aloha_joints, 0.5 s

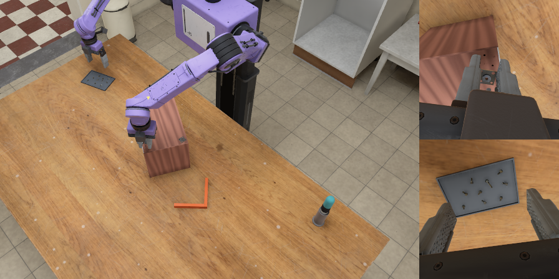R joints 109 88 51 109 -69 -84 24, 413 -439 877, 0 5 -100, -34 94 5, 90. L joints 130 18 26 84 -16 -67 86, 572 197 995, 0 -4 -100, 68 -73 3, 23. Torso joints 785. Base. Camera 929 951 2122, -39 -44 -81, -74 67 0
[2.274, 0.314, 0.449, 1.467, -0.280, -1.163, 1.505, 0.24, 1.908, 1.539, 0.898, 1.894, -1.196, -1.466, 0.422, 0.96, 0.785, 0.000, 0.000, 0.000]

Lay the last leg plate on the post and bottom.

[2.250, 0.279, 0.437, 1.429, -0.294, -1.171, 1.504, 0.21, 1.893, 1.527, 0.881, 1.892, -1.265, -1.447, 0.386, 0.96, 0.785, 0.000, 0.000, 0.000]
